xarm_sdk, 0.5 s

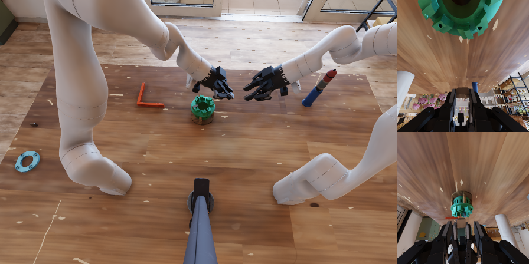R 399 -170 196, 0 69 -72, -100 3 2, 41. L 405 -86 181, 1 -69 -72, 100 0 1, 24. Camera -97 3 806, 45 2 -89, 5 -100 0
right.set_servo_cartesian([398.7, -169.6, 195.8, 178.1, 43.8, -93.0])
right.set_gripper_position(405)
left.set_servo_cartesian([404.7, -86.0, 181.3, 178.9, 43.7, 89.0])
left.set_gripper_position(236)

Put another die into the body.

right.set_servo_cartesian([365.0, -280.4, 181.1, 167.3, 34.4, -111.9])
left.set_servo_cartesian([407.4, -78.2, 179.5, 158.5, 33.1, 54.5])
left.set_gripper_position(148)
